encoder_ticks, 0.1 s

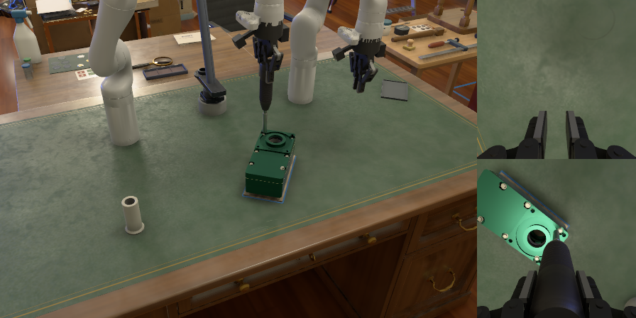R joints 38 23 -21 82 8 77 30, 339 34 293, 0 0 -100, -100 0 0, 35. L joints -38 13 -47 114 11 58 84, 385 318 221, 0 0 -100, -99 16 0, 17. Camera 1319 -482 829, -73 32 -60, 40 91 0
2481,2311,1804,2980,2143,2919,2390,35,1617,2200,1511,3341,2178,2703,3008,17

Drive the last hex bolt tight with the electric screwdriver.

2449,2339,1815,2902,2149,2972,2442,26,1617,2200,1511,3341,2178,2703,3009,17
